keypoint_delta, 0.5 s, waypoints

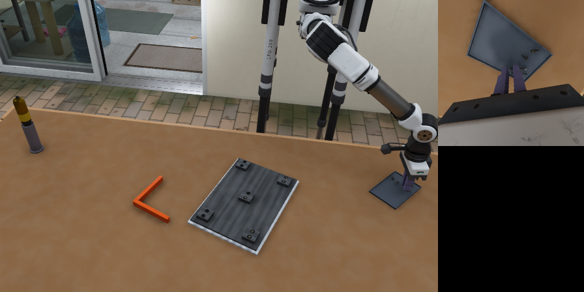R 598 879 864, 9 100 -1, 9 0 100, 11. Base. Camera 1671, 1 64 77, 100 -1 0

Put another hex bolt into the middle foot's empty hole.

R500517499500501500501501500 B500500500
